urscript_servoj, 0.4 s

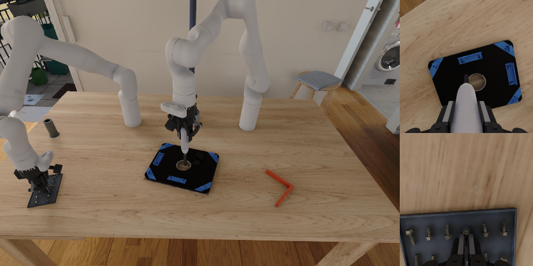R joints -40 52 -24 87 26 48 107, 540 -564 29, 0 0 -100, 98 19 0, 3. L joints 50 31 16 76 -9 75 -4, 449 -10 249, -1 0 -100, -50 -86 0, 30. Camera 1072 28 783, -77 2 -64, 0 100 4
servoj([-0.6966, 0.9039, -0.4242, 1.5124, 0.4588, 0.8291, 1.8700]) # right
rq_move(247) # right
servoj([0.8724, 0.5486, 0.2722, 1.3180, -0.1495, 1.3066, -0.0712]) # left
rq_move(166) # left

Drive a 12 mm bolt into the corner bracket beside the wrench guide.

servoj([-0.7020, 0.8760, -0.4369, 1.5069, 0.4466, 0.8626, 1.8773]) # right
rq_move(255) # right
servoj([0.8724, 0.5480, 0.2723, 1.3162, -0.1493, 1.3089, -0.0714]) # left
rq_move(254) # left
